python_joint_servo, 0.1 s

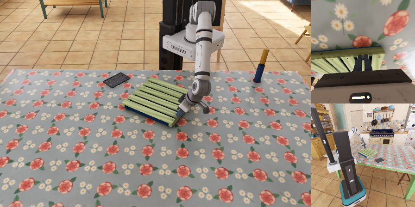R joints 52 63 71 -27 62 132, 374 -545 809, -43 -10 -90, 21 -98 0, 7. Torso joints 518. Base. Camera 957 -1316 1672, -54 55 -64, 72 69 0
arm.servo_j([0.905, 1.095, 1.235, -0.464, 1.076, 2.311])
arm.gripper.move(0.007)
torso.move(0.518)
base.move(0.000, 0.000, 0.000)

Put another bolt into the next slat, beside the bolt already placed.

arm.servo_j([0.905, 1.095, 1.237, -0.466, 1.073, 2.313])
arm.gripper.move(0.022)
base.move(0.000, 0.000, 0.001)
